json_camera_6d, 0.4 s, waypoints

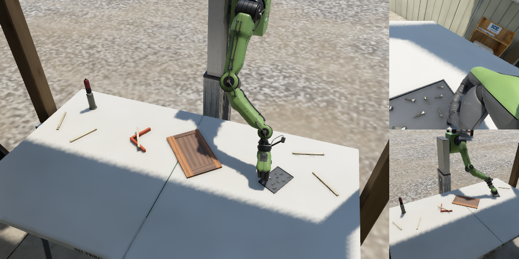R 339 232 1538, 15 80 58, -29 59 -75, 0, tips 17 40 106, 19 52 108, 7 44 69, -10 42 61. Base. Camera 1197, -1 -76 -65
{"arm": {"position": [0.339, 0.232, 1.538], "rotation": [0.947, 0.055, -0.316, -0.285, 0.595, -0.752], "gripper": 0.000, "thumb": [0.017, 0.040, 0.106], "index": [0.019, 0.052, 0.108], "middle": [0.007, 0.044, 0.069], "ring": [-0.010, 0.042, 0.061]}, "base": [0.000, 0.000, 0.000]}

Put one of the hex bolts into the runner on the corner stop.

{"arm": {"position": [0.334, 0.230, 1.521], "rotation": [0.990, -0.005, -0.139, -0.111, 0.575, -0.811], "gripper": 0.000, "thumb": [0.018, 0.041, 0.105], "index": [0.019, 0.051, 0.106], "middle": [0.007, 0.044, 0.068], "ring": [-0.010, 0.042, 0.061]}, "base": [0.000, 0.000, 0.000]}
